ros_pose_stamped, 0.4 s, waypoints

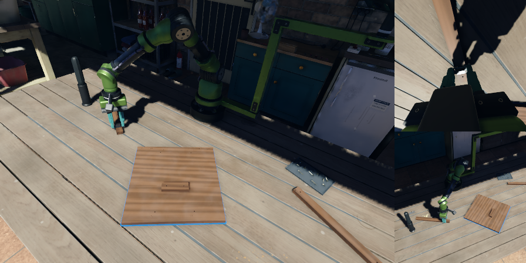R 357 -223 30, 0 0 -100, -83 55 0, 30. Camera 792 431 593, -67 -40 -62, -57 82 8
pose: {position: {x: 0.3566, y: -0.2232, z: 0.0304}, orientation: {x: 0.473, y: -0.881, z: 0.000, w: 0.001}}
gripper: {position: 0.0297}

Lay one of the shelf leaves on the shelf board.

pose: {position: {x: 0.3562, y: -0.2235, z: 0.0306}, orientation: {x: 0.473, y: -0.881, z: 0.000, w: 0.000}}
gripper: {position: 0.0157}
